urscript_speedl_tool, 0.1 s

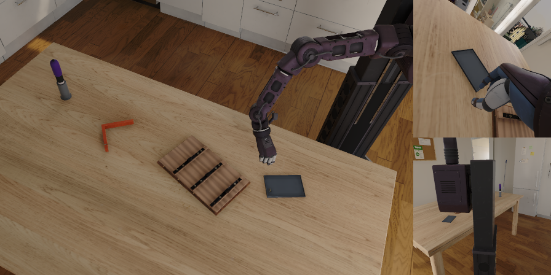R 294 1144 801, 0 100 1, 43 1 -90, 14, tips 13 21 104, 13 58 105, 5 37 62, -8 34 55, -18 33 50. Base. Camera 1208, 4 79 62, 100 -6 0

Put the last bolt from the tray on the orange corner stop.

speedl(in_tool([0.014, 0.009, -0.010, 0.00, 0.00, 0.00]), a=5)
rq_move(212)
set_thumb([0.000, 0.000, 0.000])
set_index([0.000, 0.000, 0.000])
set_middle([0.000, 0.000, 0.000])
set_ring([0.000, 0.000, 0.000])
set_little([0.000, 0.000, 0.000])
set_base([0.119, 0.185, -0.26])
